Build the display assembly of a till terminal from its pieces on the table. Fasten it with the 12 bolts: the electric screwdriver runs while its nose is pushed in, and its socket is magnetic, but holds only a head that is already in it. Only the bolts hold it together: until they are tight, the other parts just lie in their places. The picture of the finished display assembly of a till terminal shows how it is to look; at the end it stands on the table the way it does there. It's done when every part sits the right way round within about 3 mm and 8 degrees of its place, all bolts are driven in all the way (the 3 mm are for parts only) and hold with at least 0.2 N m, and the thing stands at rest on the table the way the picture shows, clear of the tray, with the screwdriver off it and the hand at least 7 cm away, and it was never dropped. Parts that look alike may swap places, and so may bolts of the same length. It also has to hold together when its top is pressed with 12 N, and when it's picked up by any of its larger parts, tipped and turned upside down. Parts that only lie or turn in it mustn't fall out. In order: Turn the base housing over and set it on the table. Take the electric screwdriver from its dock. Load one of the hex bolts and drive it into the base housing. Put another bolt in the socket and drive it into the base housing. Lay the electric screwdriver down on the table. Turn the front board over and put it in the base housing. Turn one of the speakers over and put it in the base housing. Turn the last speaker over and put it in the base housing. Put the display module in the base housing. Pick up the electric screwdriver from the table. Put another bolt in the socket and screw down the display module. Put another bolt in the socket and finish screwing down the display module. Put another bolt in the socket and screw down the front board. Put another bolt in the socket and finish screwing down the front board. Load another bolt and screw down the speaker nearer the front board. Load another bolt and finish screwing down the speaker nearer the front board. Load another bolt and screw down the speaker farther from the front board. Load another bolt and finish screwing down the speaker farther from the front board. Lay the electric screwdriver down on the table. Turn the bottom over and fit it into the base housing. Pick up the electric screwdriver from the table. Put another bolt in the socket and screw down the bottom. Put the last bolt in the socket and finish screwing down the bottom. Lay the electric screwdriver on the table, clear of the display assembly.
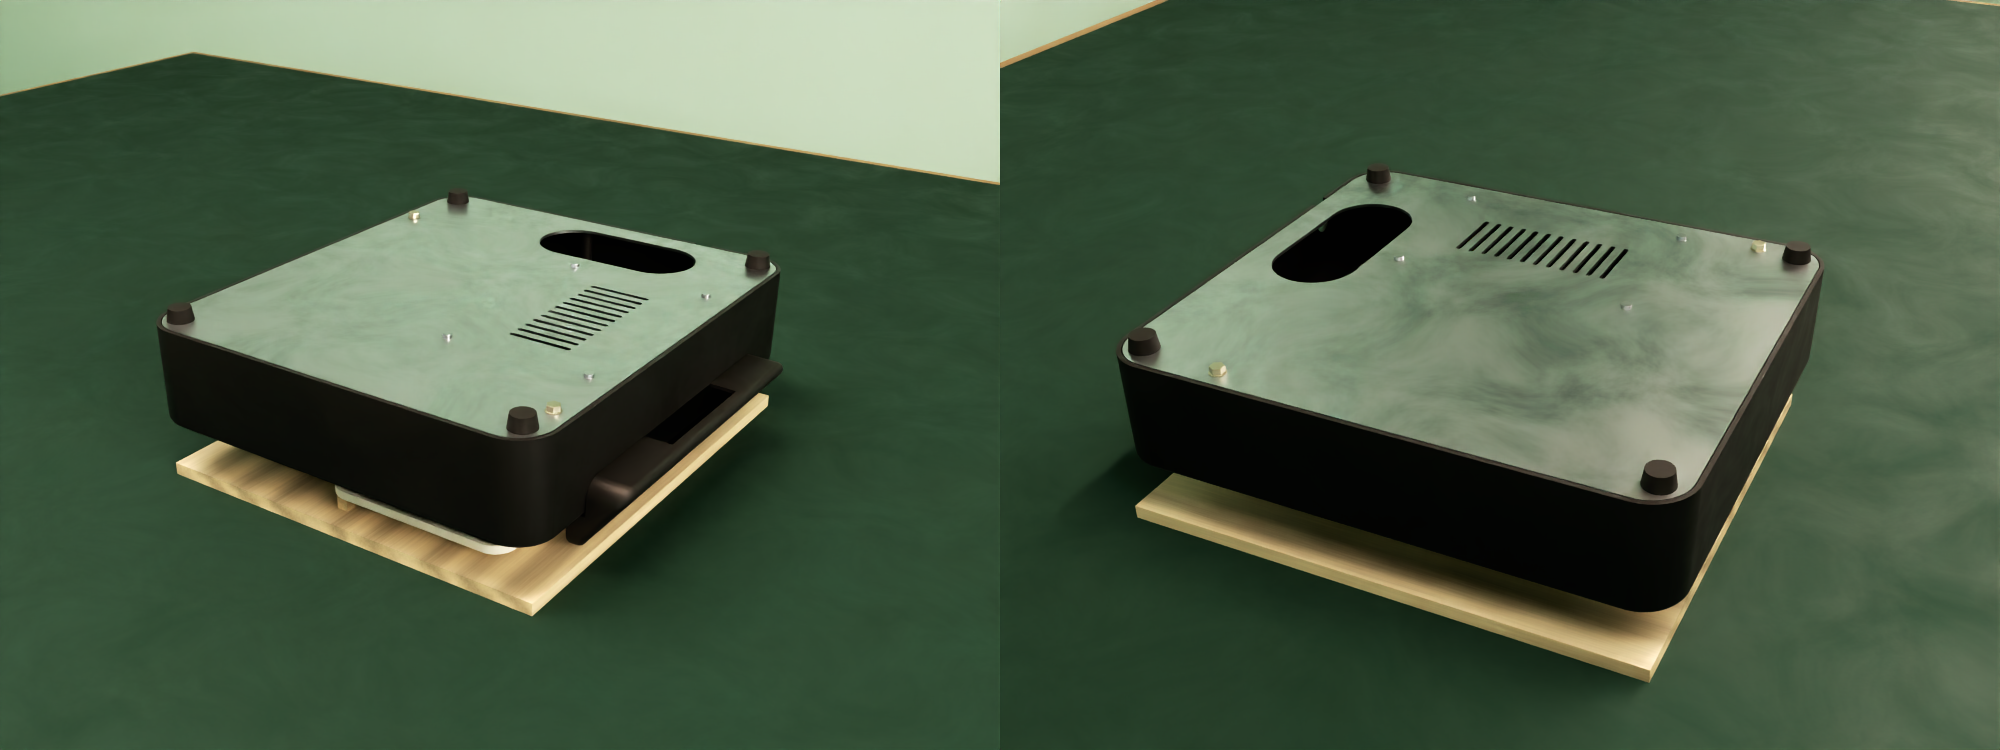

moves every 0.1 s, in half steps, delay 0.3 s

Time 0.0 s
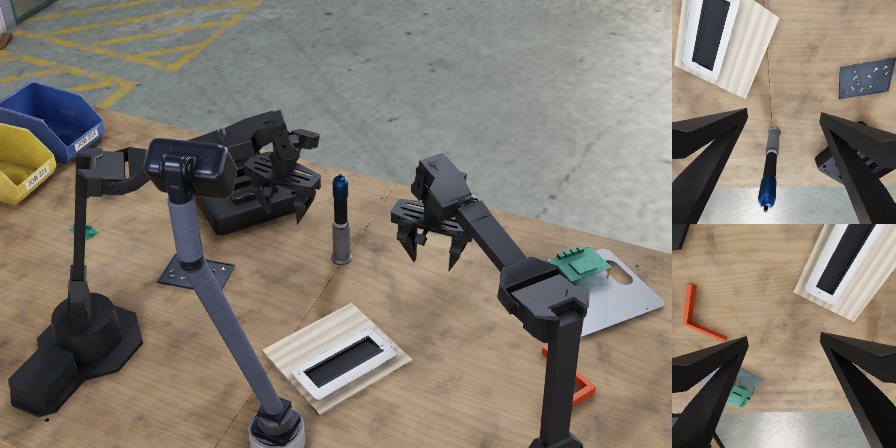C540 R539764535500600499409501542066 L469765573498600499410499543066

R500488500504500502500 L500486500500500496500
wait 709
R500484504503500506481 L495488510503502494493
R499482514502502516500 L487492527501504494500
R497474528503504532460 L476500554501508492482
R498464542503506549467 L465506585501512492500
R498454554503510569500 L459514608501516492492
R500444562503516587500 L455530622501518494500
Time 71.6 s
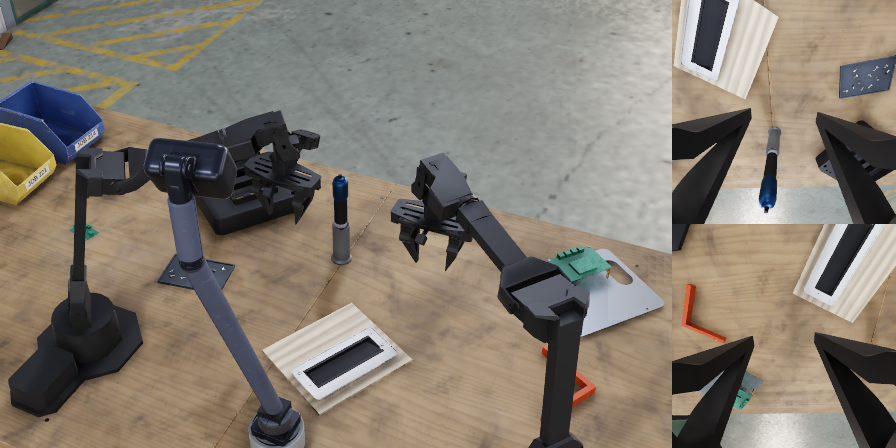C540 R539764535498600498409499542051 L468765574498600499411499545059

R501430568510526600500 L455536628500518496500
R505412573517536608500 L457538630500518496500
R505408571523546605500 L460536631502518496500
R505406565526550597500 L464534631503518494500
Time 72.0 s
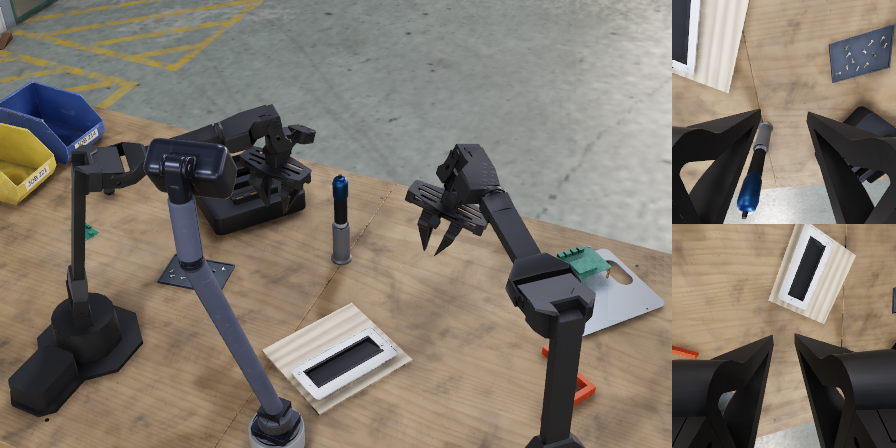C540 R538760542466594498416471546018 L463771589499600499415500553042

R506410555526550581500 L465528629505518492500
R508424543522544565500 L465522629505518492500
R507436529517534548500 L464522631505520492500
R506448517515524534500 L464526631505520492500
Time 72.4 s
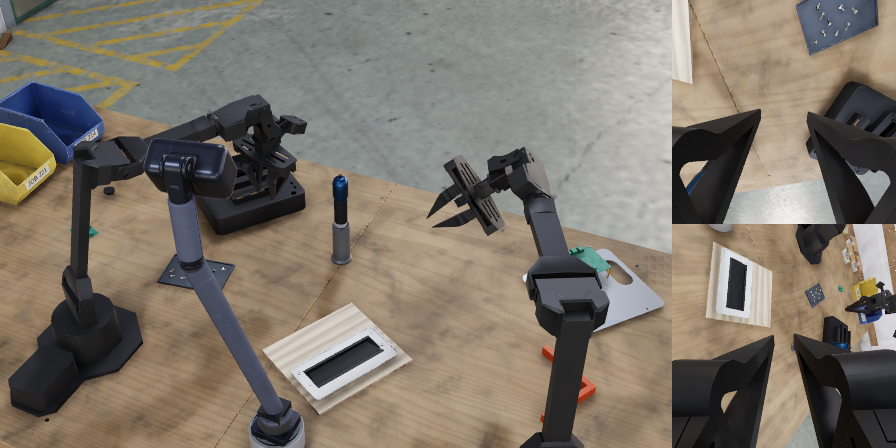C540 R540750554423561518457429557018 L457778610499600499422500563042

R503458506512514521500 L464528633505520494500
L460528631505520494500
L459528630505520494500
L457528630506520497500
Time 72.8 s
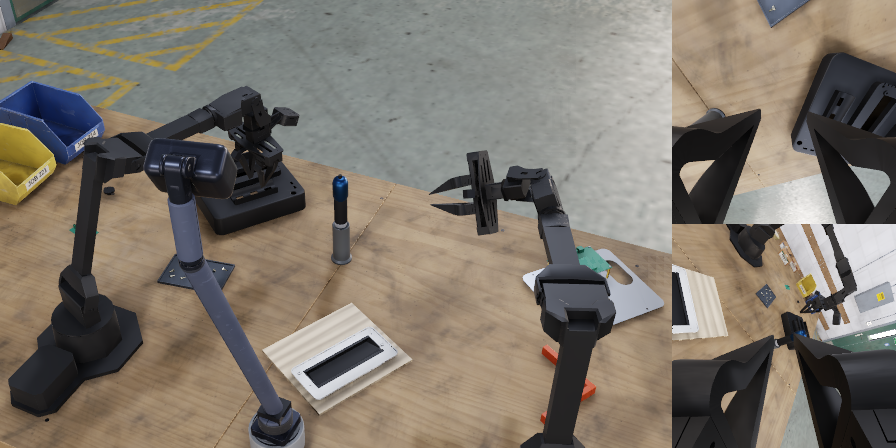C540 R541744561414534539492418556018 L450784630501600499431502572042

L457526626506518497500
R501472492508502501500 L462526617504516496500
L468528595504514498500
L477536570500510498500
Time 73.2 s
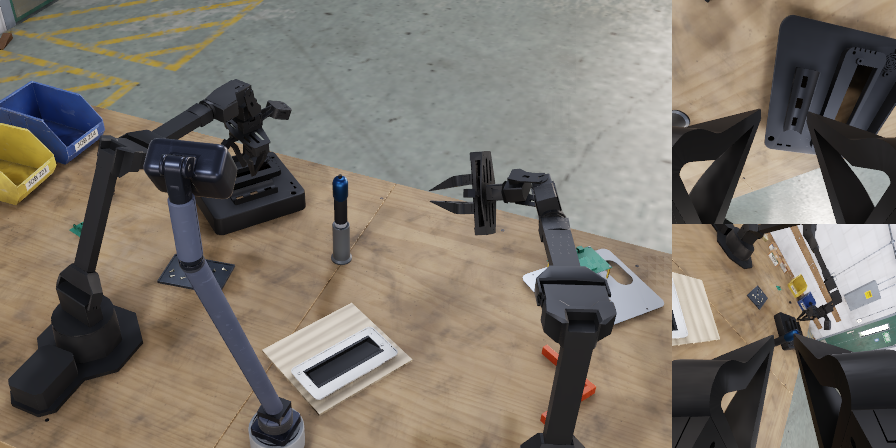C540 R541743562414530541498417556018 L444791651502600500441502581042

L490536543500508500500
L498530524498504500500
L503516512
hold
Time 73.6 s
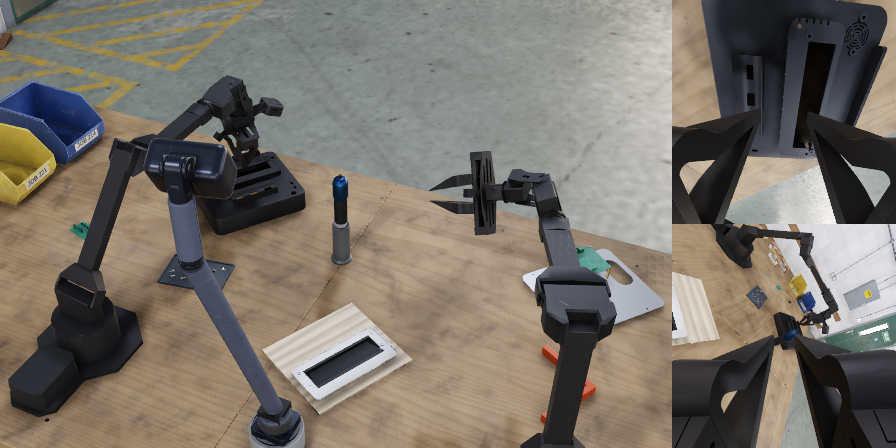C540 R541743562414530542498417555018 L438799667502600500448502585042

hold
hold
hold
hold
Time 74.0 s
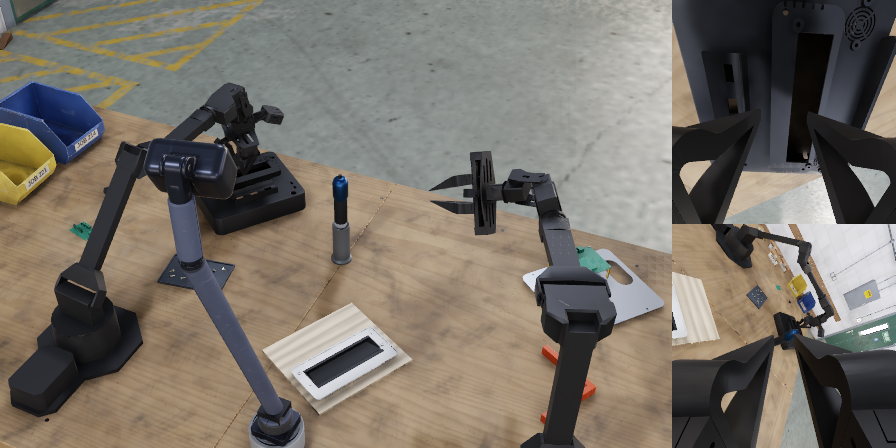C540 R541743562414530542498417555018 L437805669501600497449503586042

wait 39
R501472492
L504482504
hold
hold
hold
hold
hold
hold
hold
hold
hold
hold
hold
hold
hold
hold
hold
hold
hold
hold
hold
hold
hold
hold
hold
hold
hold
L504484504
L508500503
L512516501502500498500
L516532498
L519538496
L516530498
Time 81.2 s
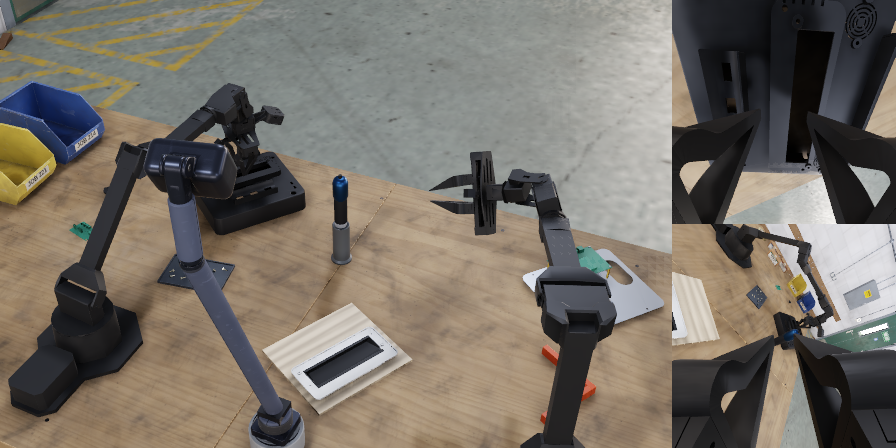C540 R541743562414530542498417555018 L437806670501600497449503586042

L512520499
L506508501
hold
hold
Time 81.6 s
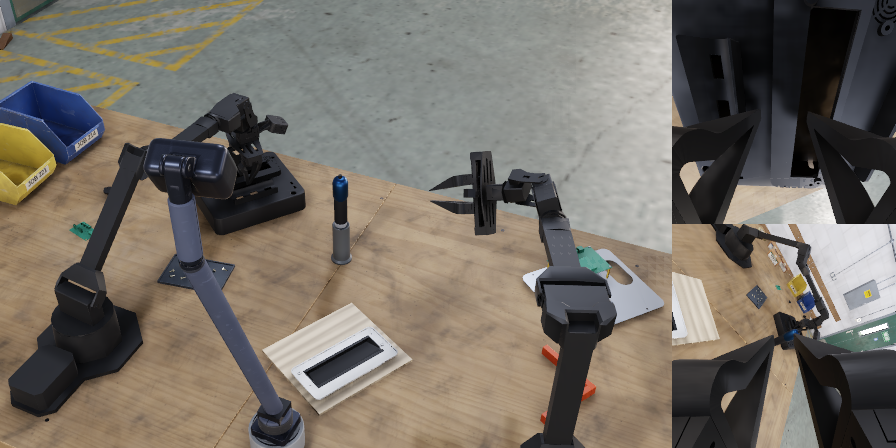C540 R541743562414530542498417555018 L439812669501600497449503586042

L504494502502500498500
hold
hold
hold
hold
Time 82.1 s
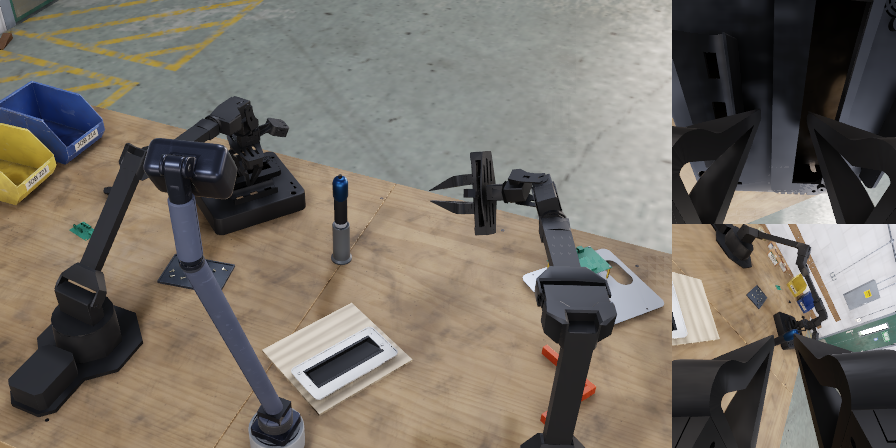C540 R541743562414530542498417555018 L440814669501600497449503586042

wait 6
L502484504
L499478506
L499474508
hold
hold
hold
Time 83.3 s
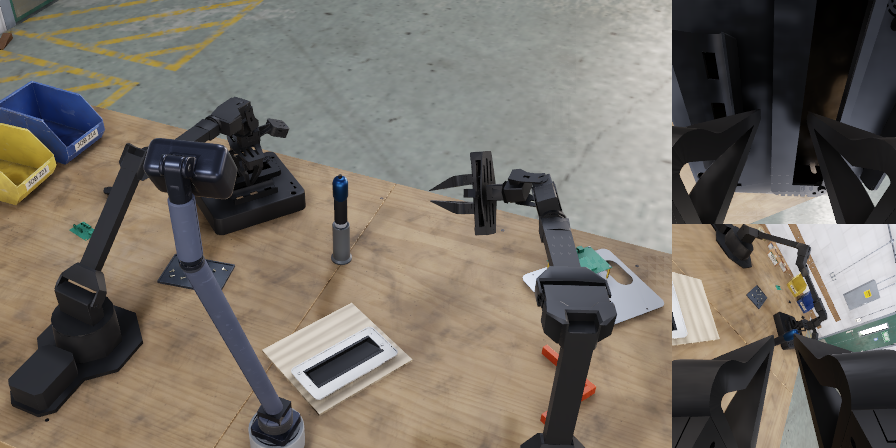C540 R541743562414530542498417555018 L440814669501600497449503586042

hold
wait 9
L501482506504500496460
L501482506504500496460
L501482506504500496461
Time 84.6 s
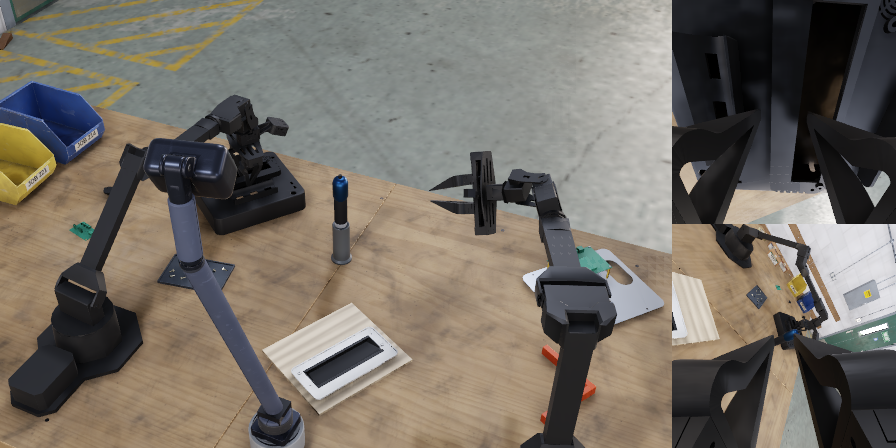C540 R541743562414530542498417555018 L439813670501600496449504586042

hold
hold
hold
hold
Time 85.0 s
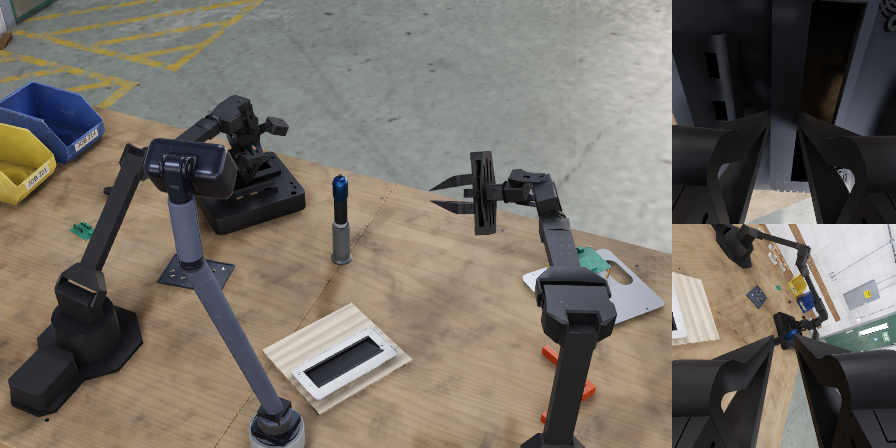C540 R541743562414530542498417555018 L439813670501600497449504586022

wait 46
L498478502
L495468493506500497500
L491460487
L490460481506500497500
L490460479
L490460481
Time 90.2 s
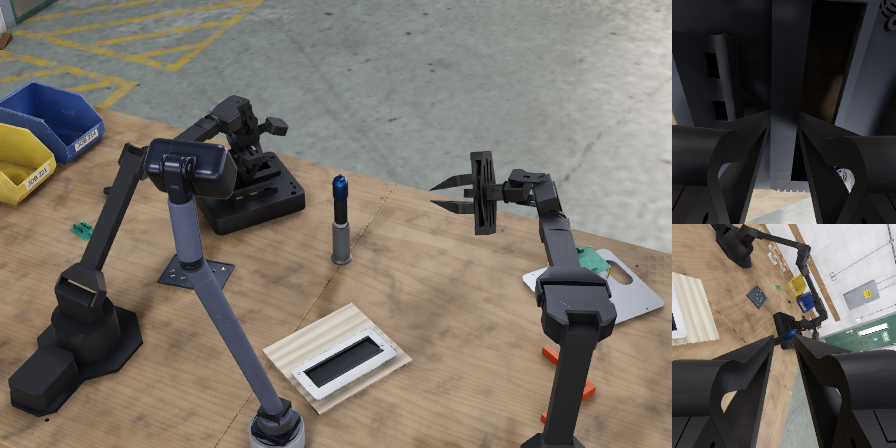C540 R541743562414530542498417555018 L439813669501600497449503586022

R498476496 L493452485509502495500
R494482499506500501500 L501432494511502493500
R491484505 L504412500513502493500
R489484507 L506394503
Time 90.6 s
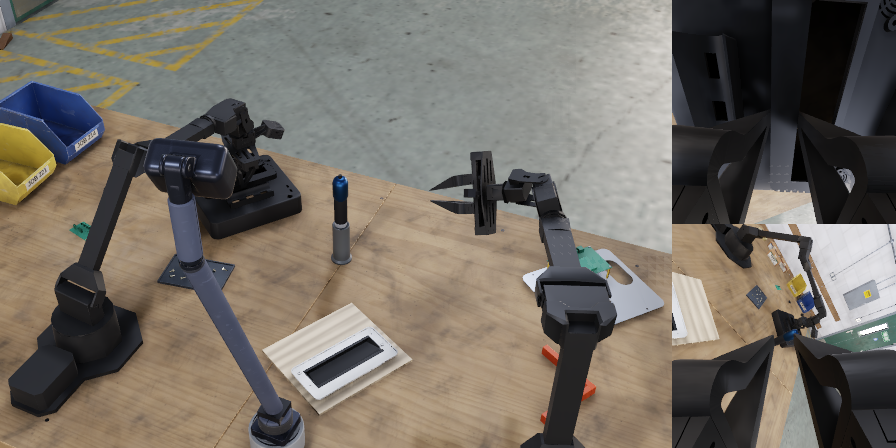C540 R541743562414530542498417555018 L437813665501600497448504586022

R489484507 L504384496
R491484507 L503376492511502491500
R491484505 L502372484511500489500
R489484505 L504370476507500487500
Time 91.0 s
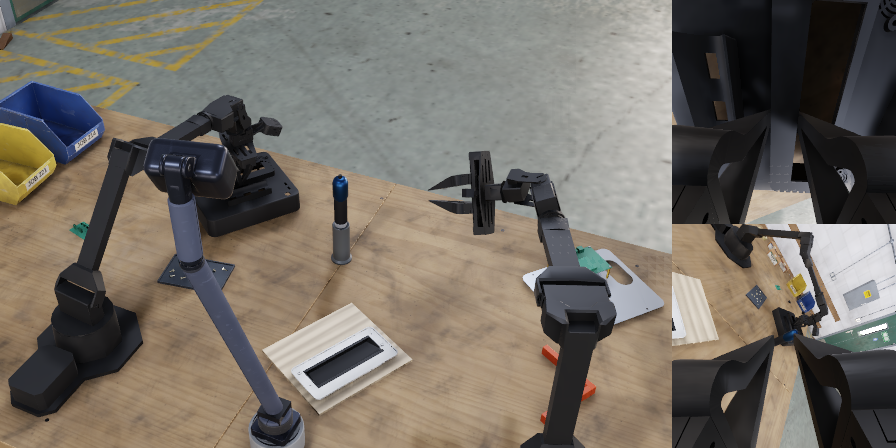C540 R541743563414530542498417555018 L436809664501600497449504586022

R489484505 L509366469504500482500
R489484505 L517364455500498476500
R489484505 L522358446497498472500
R489484505 L524352440495498469500
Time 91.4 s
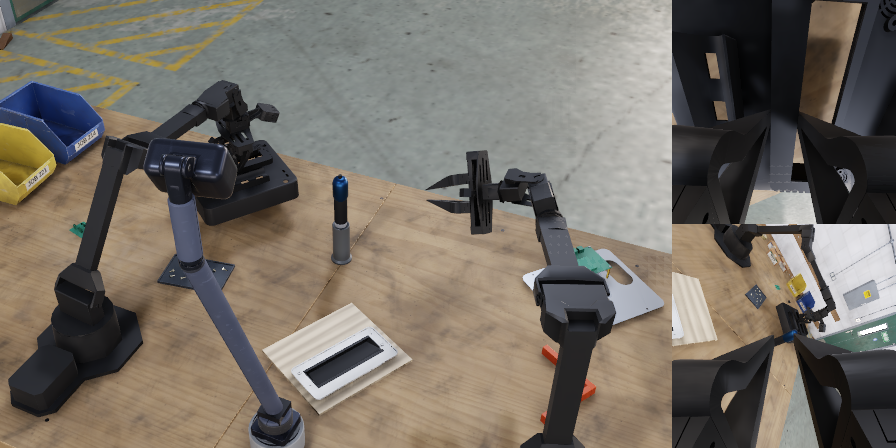C540 R540743563414530542498416555018 L436797661503600496449505586022

R489486505 L523352436493498469500
R489486505504500502500 L523350434491498467500
R491486507 L521350432491498467500
R491484507 L521352428491498467500
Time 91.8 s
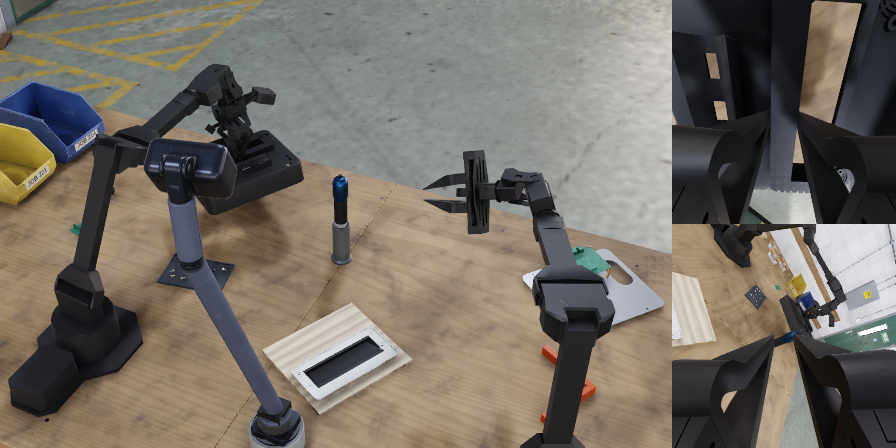C540 R538743564414530542498416555018 L439783652515598488449518584022

R489484507506500503500 L522356426489496467500
R487484507 L526358424488498465500
R487484505 L528360422488498465500
R487484505 L530362419486498464500
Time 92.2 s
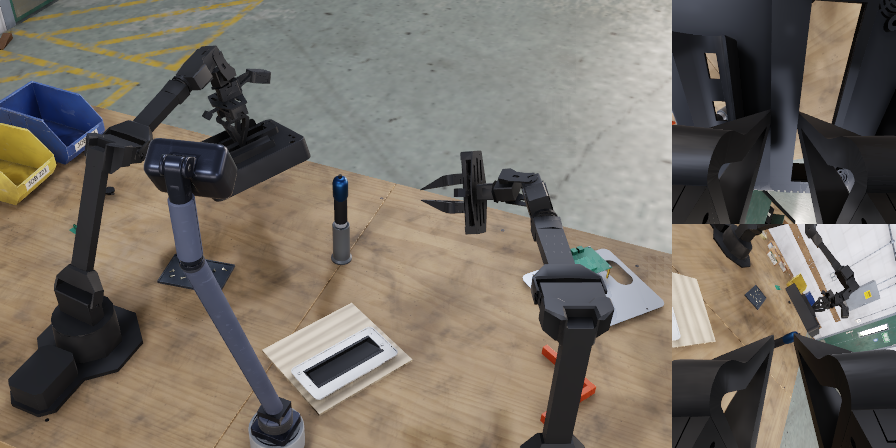C540 R537744565414530542498417555018 L443767642528593478451534580022

R489484505 L533360417484496464500
R487486507 L535362413480496464500
R487486507504500502500 L539364412478498462500
L545366410474496461500
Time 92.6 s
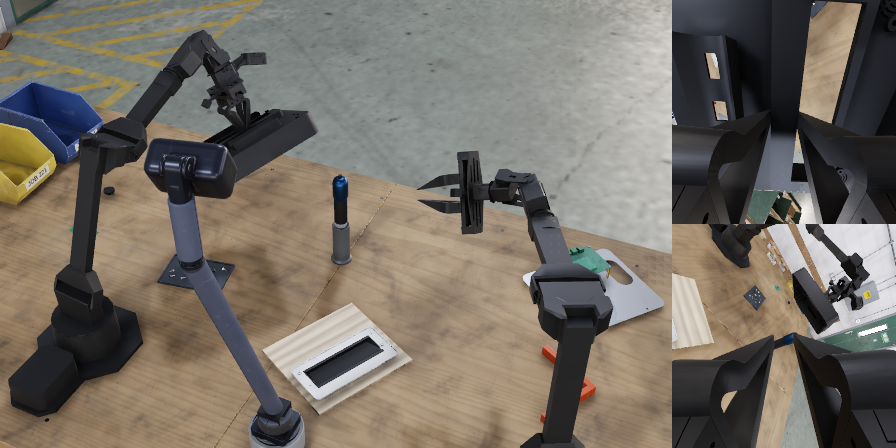C540 R536744565414529542498416555018 L448752632543584468454551573022

R489484505 L551370413470494459500
R491484505 L563378416464492458500
R489486507 L574392425458492460500
R487486507 L588416441448490462500
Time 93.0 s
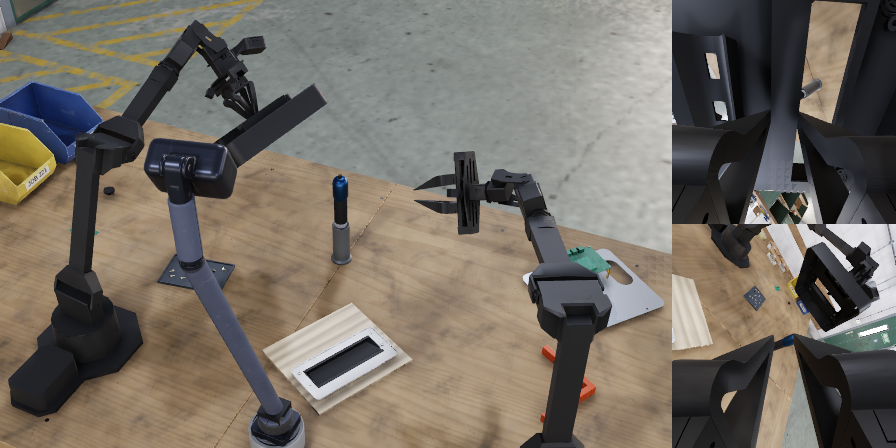C540 R534745566414529542498417555018 L455737620557570456460570559022

R485484507 L601432454443490464500
R485484505 L610446469439488466500
R487482505 L615460476437488467500
R489484505 L611470473435488469500
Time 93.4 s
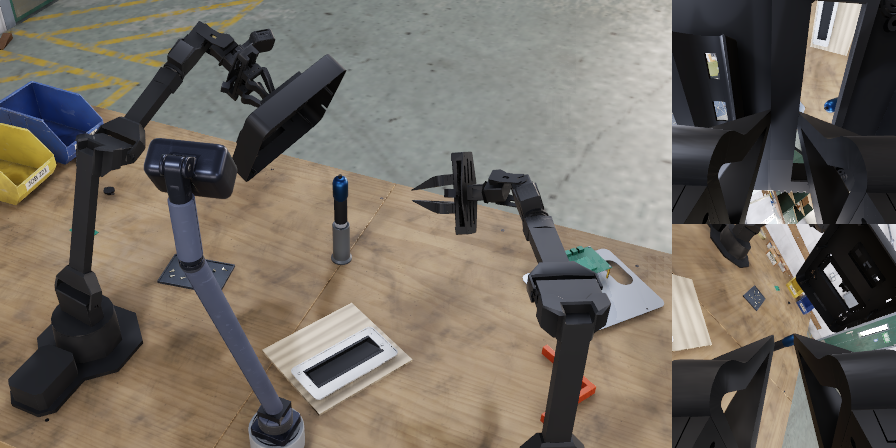C540 R533746567414529542498417555018 L468724611571545446471589535022

R491482505 L602476462435488469500
L589478451435488469500
R494482503 L576480441435488469500
R494482503 L565486434437488469500
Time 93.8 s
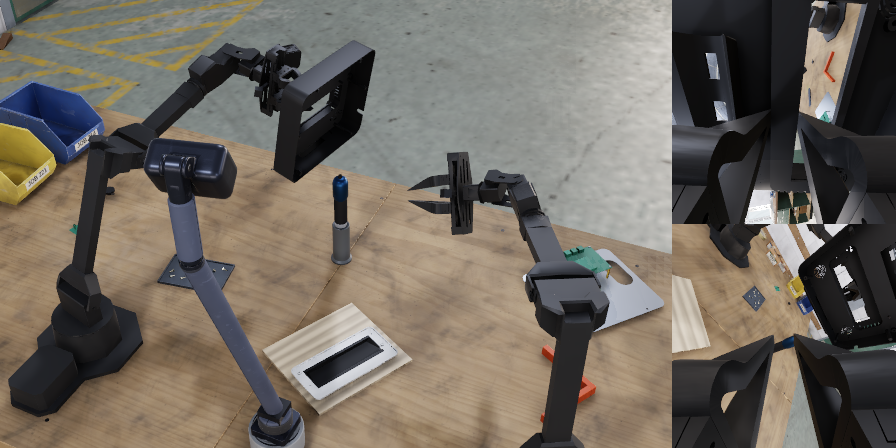C540 R532746567414529542498417555018 L486721607580513441485599500022

L557492433440488474500
R494482503 L556512441442490478500
L551522457449492485500
R494484503 L537514474461492488500
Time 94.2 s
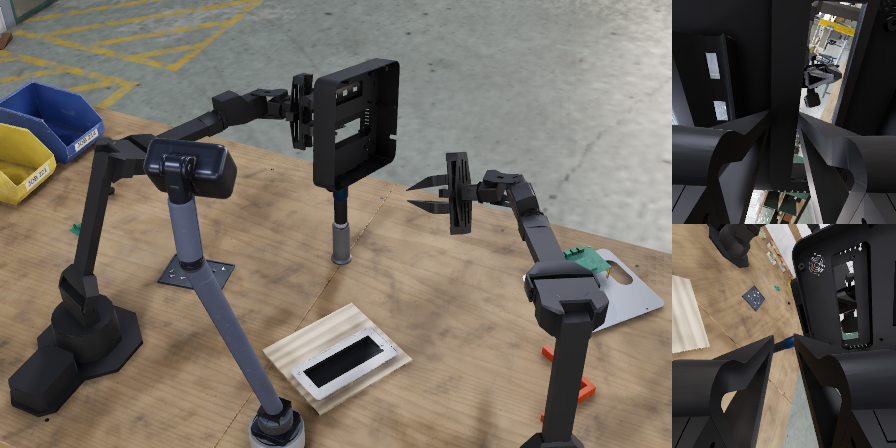C540 R531746567414529542498417555018 L501726600583482448497593463022

L523512488473494491500
R494482503 L508496499
R494482503 L500486502
R494482503
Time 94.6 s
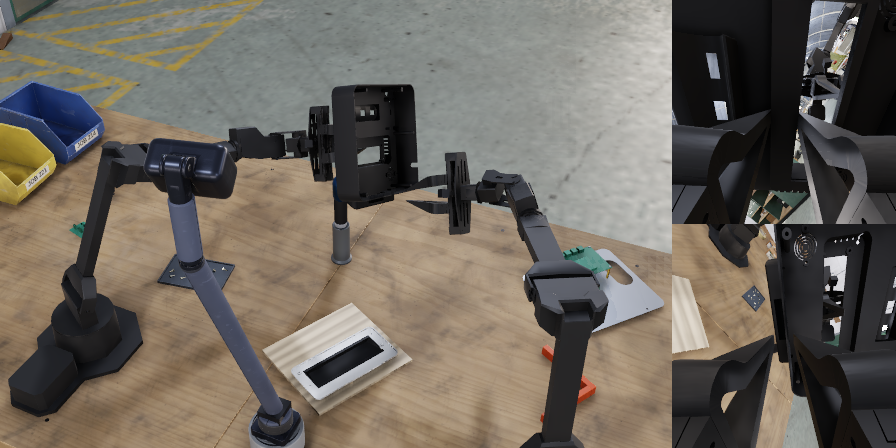C540 R531746568414529542498417555018 L509733592584465458504580440022

R494482503
R494482503
R494482503
hold
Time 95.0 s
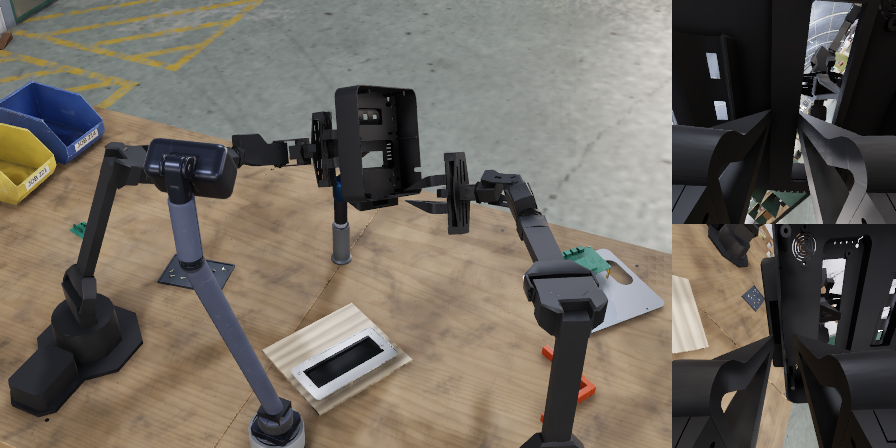C540 R530747568414529542498417555018 L510734593584462461505578437022

R496482502
hold
hold
hold
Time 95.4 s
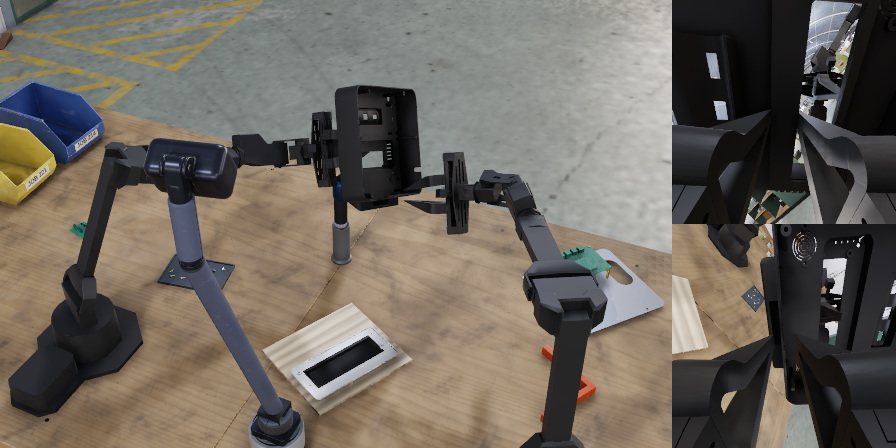C540 R530747568414529542498417555018 L510734593584462461505578437022

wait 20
L496480500
hold
hold
hold
hold
hold
hold
hold
hold
hold
hold
hold
R496482502 L496478500
R485488505 L494470499
R475494511 L490460499
R460500518 L490458499
R454502521504498500500 L488456497
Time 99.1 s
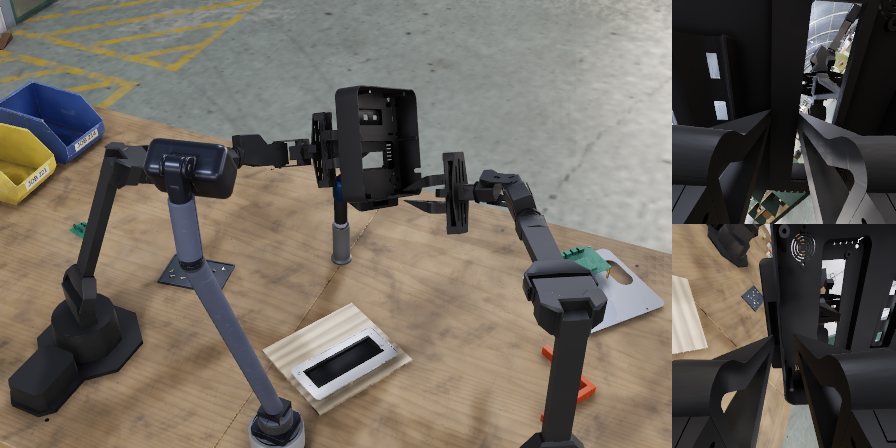C540 R530747568414529542498417555018 L510734593584462461505577437022

R458502520
R464498518
R472494517
R478490514
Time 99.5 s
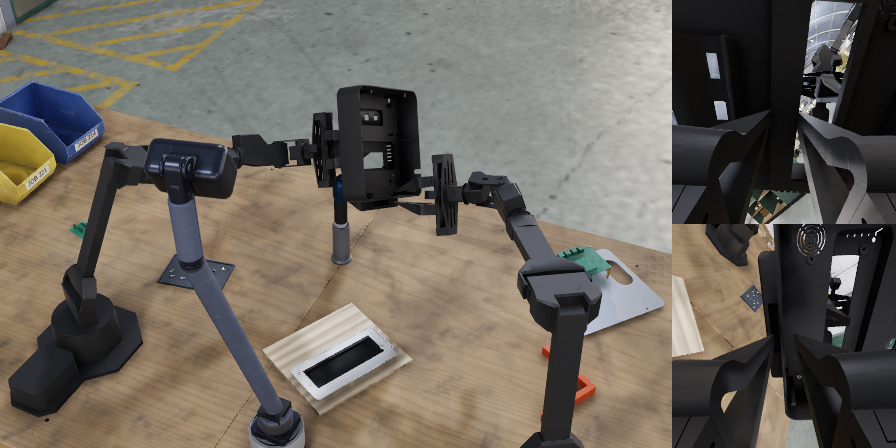C540 R524750571414530541498417556018 L511734593585463461504577436022

R485484511
hold
hold
hold
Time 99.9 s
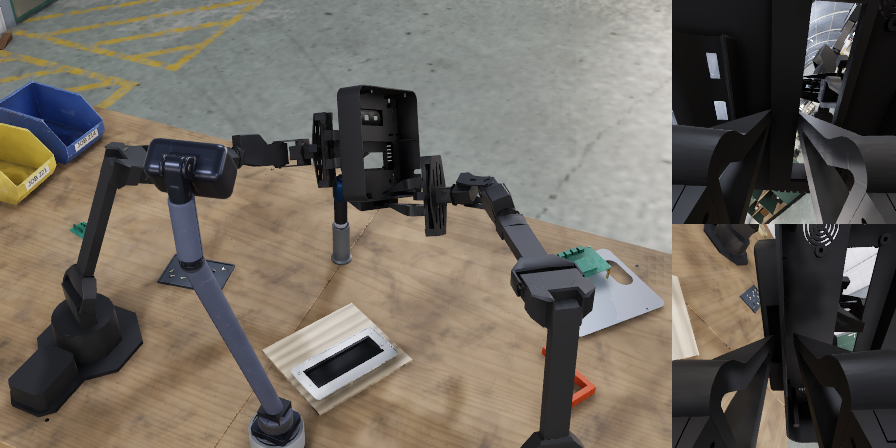C540 R520752573414530541497417556018 L511734593585463462504577436022

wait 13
R498482502504500502482
hold
hold
hold
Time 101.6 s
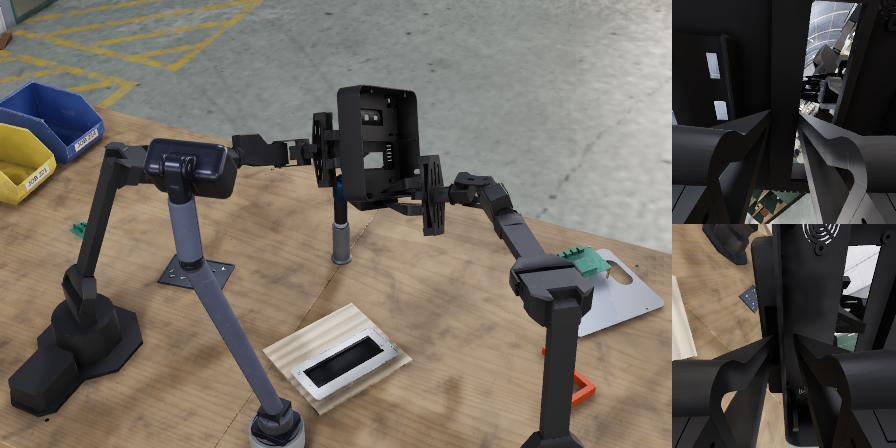C540 R520752574414530541497417556018 L511734593585463462504577436022

hold
hold
hold
hold
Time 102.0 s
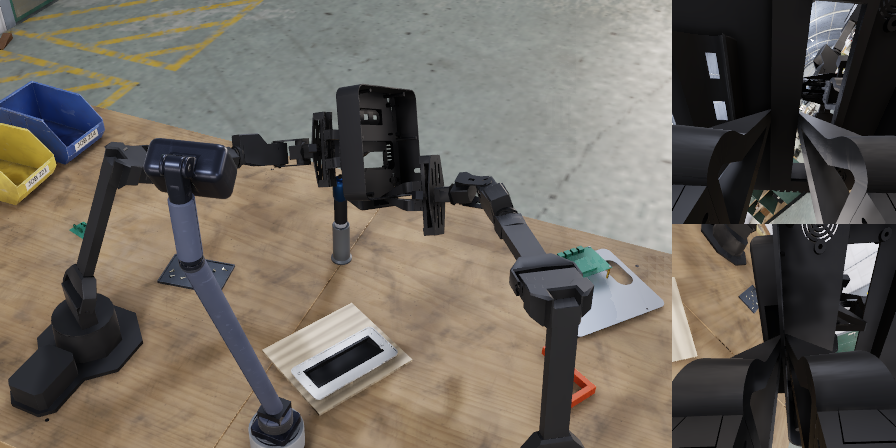C540 R520752574414530541499417556002 L511734593585463462505577436022

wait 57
R496482498
hold
L489456493503500492520
hold
R496480498
hold
R499474494 L484458494
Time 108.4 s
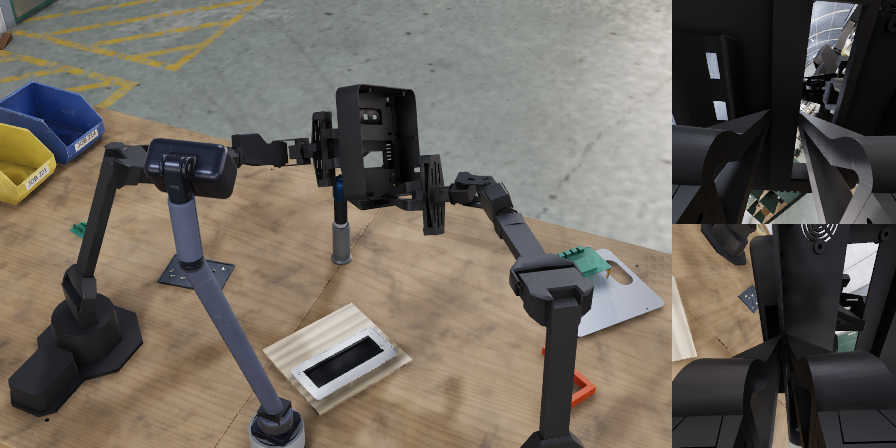C540 R520752574414530541498417556002 L511734593585463462504577436029

R508462483506498501500 L470468501
R514448465504494496500 L451478507507500493494
R508444443497488488500 L434488513515498493500
R496442423490482479500 L424494514527498495478
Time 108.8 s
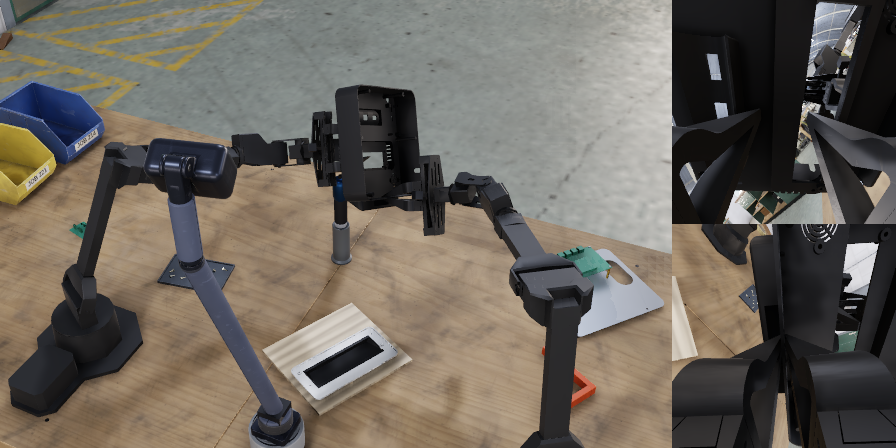C540 R520752574414530541498418557002 L511734593585463462504577436042

R480456405483476468500 L419506508544498499500
R469472392476472459500 L416518497562498502469
R464494382475472451500 L410534493582498506500
R468510380475474445500 L402548492598500508500
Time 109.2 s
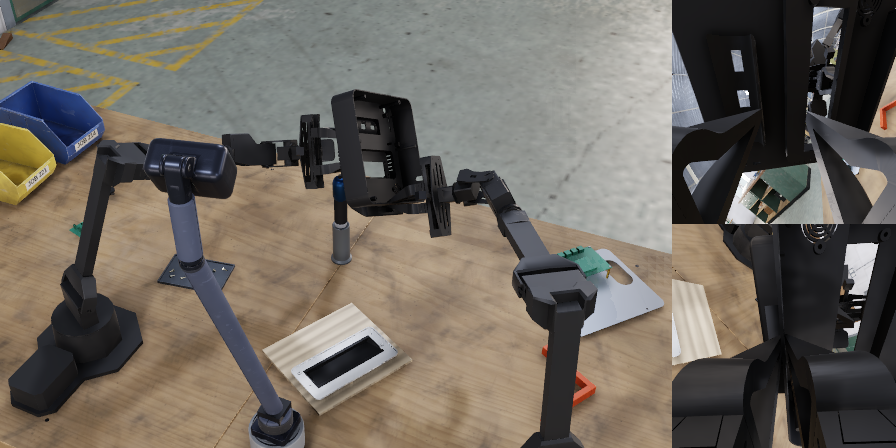C540 R521752567415541532489425565002 L503738596585466460504581441036

R474532381478478441500 L394558493605504511500
R480548385480484440500 L390566495609510511500
R483560390486490438500 L388570495609518511500
R487572396490494439500 L388574495609526511500
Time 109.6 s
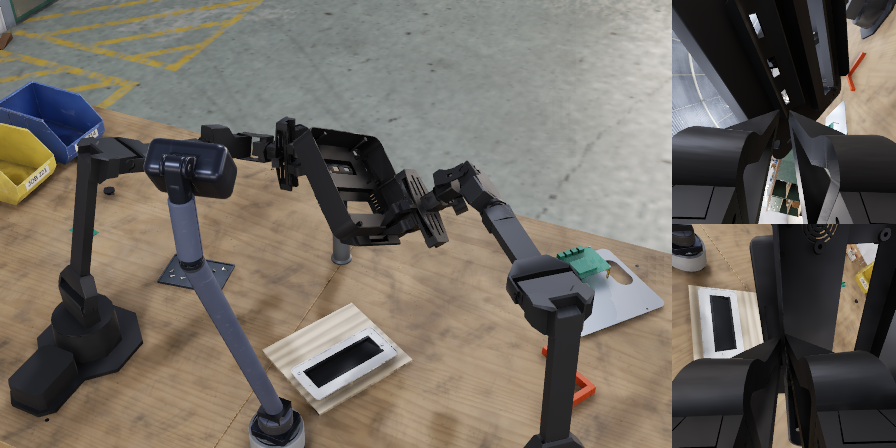C540 R515759550427568508461449576002 L490749597587491451500598482009

R488578404498496441500 L386576494607534511500
R491582413505498446500 L386578496605540511500
R490594419509500449500 L388578499601546510500
R489600427511500451500 L389580501597552512500
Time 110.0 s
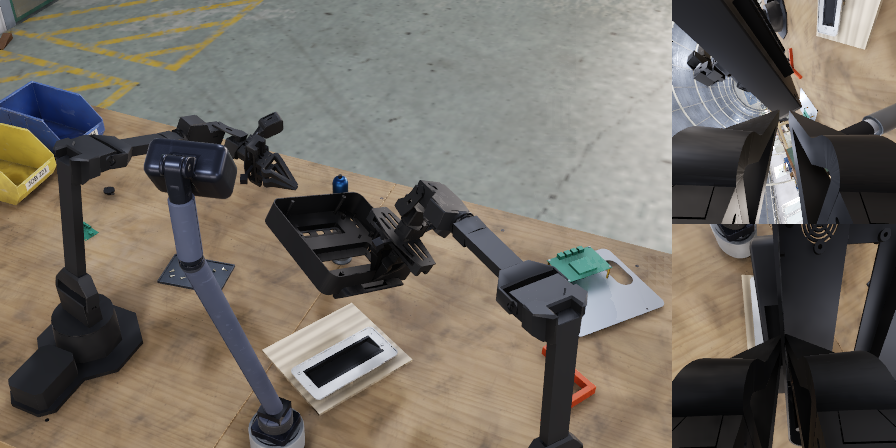C540 R512774533456590494444478580002 L473764597581528448495591542009

R490590441512500459500 L389578505593558514500
R490580457509500469500 L387578505589564515500
R494570475508500481500 L387578507585570517500
R497560490 L387578507581576518500
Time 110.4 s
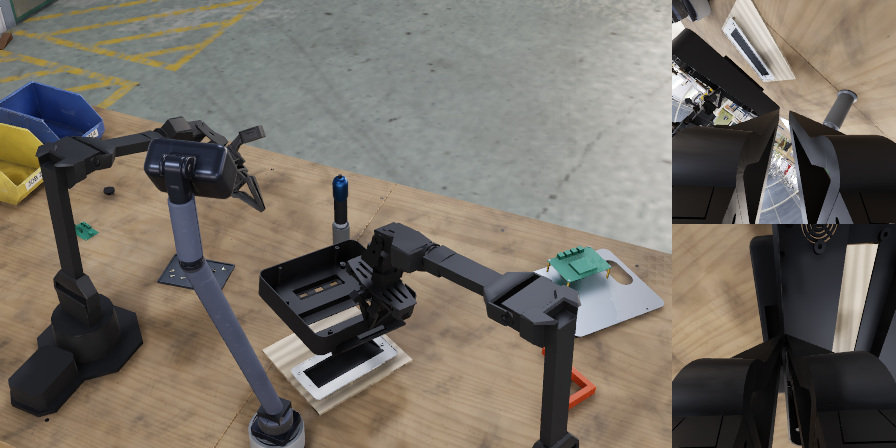C540 R510791519485599495441496580002 L455779597564561454510554584009

R498548498 L387580507574582520500
R500534502 L387580507570586523500
R498518504 L387580507562588524500
L391576507556588526500
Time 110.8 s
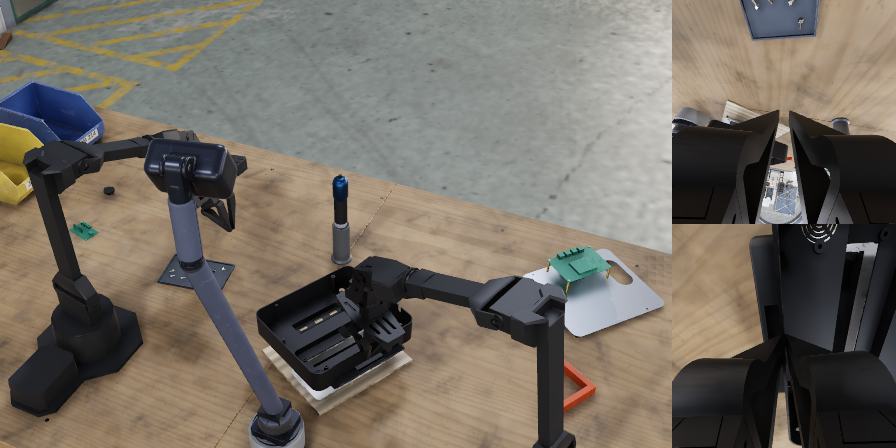C540 R509804514497600497440501580002 L437794598541585466544515589009

L400566510548580525500
L419556510540568522500
L439550506530552517500
R498492504 L457548504521538512500
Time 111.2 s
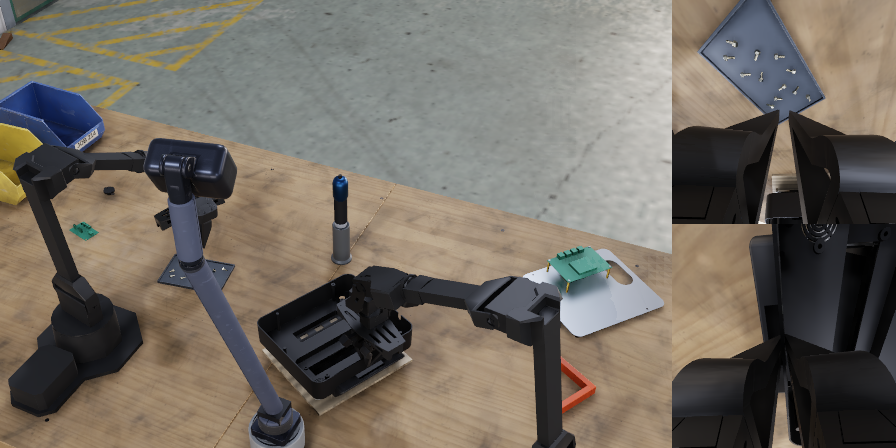C540 R510808514498600497440501580002 L419809599514597482582498558009

L476542504
L490534503508510503500
L496524502
hold
